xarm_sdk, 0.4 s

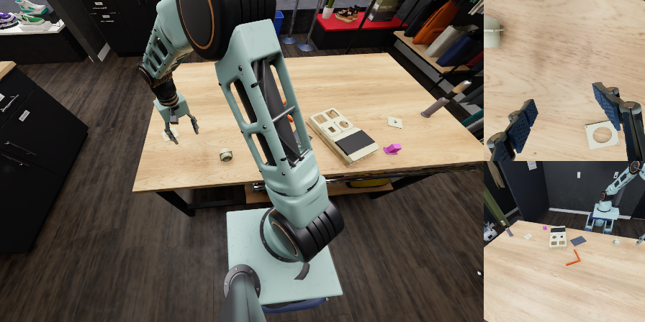R 454 330 882, 0 0 -100, -49 87 0, 85. Base. Camera -14 129 1428, 50 -5 -87, -9 -100 0
arm.set_servo_cartesian([454.2, 330.3, 881.5, 180.0, -0.1, -150.5])
arm.set_gripper_position(524)
base.move(0.0, 0.0, 0.0)

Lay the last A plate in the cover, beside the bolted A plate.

arm.set_servo_cartesian([454.2, 330.0, 881.7, 179.9, -0.1, -150.5])
base.move(0.0, 21.9, 0.0)
